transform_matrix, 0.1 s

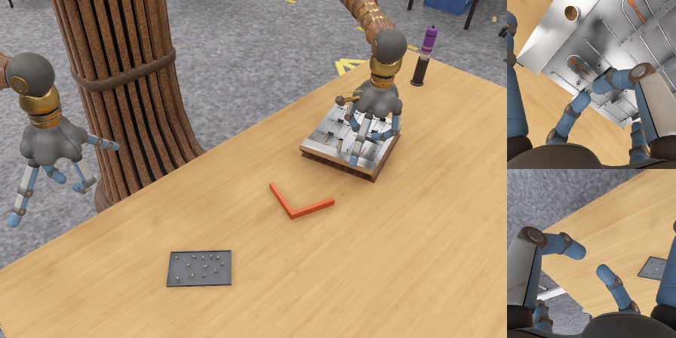R 464 -474 929, 1 -3 -100, 96 28 0, 29, tips 0 -24 163, 146 0 158, 0 24 163, -143 0 160. L 779 258 856, -1 3 -100, -96 -28 0, 11, tips 0 15 163, 126 0 172, 0 -15 164, -127 0 172. Base. Camera 1260 -660 1630, -53 51 -68, 69 72 0
right matrix: -0.281 0.960 0.007 0.464 0.959 0.281 -0.028 -0.474 -0.029 -0.001 -1.000 0.929; gripper: 0.029; thumb: 0.000 -0.024 0.163; index: 0.146 0.000 0.158; middle: 0.000 0.024 0.163; ring: -0.143 0.000 0.160
left matrix: 0.276 -0.961 -0.006 0.779 -0.961 -0.276 0.025 0.258 -0.026 -0.001 -1.000 0.856; gripper: 0.011; thumb: 0.000 0.015 0.163; index: 0.126 0.000 0.172; middle: 0.000 -0.015 0.164; ring: -0.127 0.000 0.172
base: 0.000 0.000 0.000

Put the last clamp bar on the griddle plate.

right matrix: -0.280 0.960 0.011 0.464 0.959 0.281 -0.027 -0.474 -0.029 0.003 -1.000 0.929; thumb: 0.000 -0.025 0.163; ring: -0.147 0.000 0.156
left matrix: 0.276 -0.961 -0.007 0.780 -0.961 -0.276 0.026 0.257 -0.026 -0.001 -1.000 0.853; gripper: 0.000; thumb: 0.000 0.013 0.161; middle: 0.000 -0.010 0.160
